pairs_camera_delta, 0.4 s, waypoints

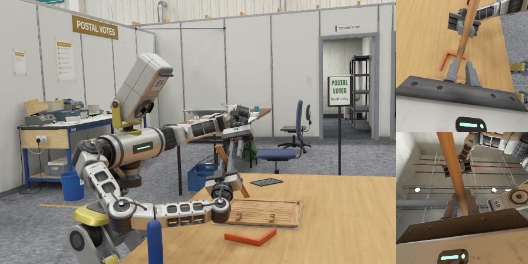R 97 103 1410, 15 -64 76, -89 25 39, 20. L 135 85 1499, -16 75 -64, -88 18 44, 19. Base. Camera 529, -4 -99 -12

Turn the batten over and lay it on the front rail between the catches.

R: position x=+4 y=-4 z=+12 rotation rx=+9.3 ry=+0.6 rz=+0.0 grip=-20 | L: position x=+0 y=+0 z=+0 rotation rx=-0.1 ry=-0.5 rz=+0.1 | base forward=+0 left=+0 turn_left=+0.0
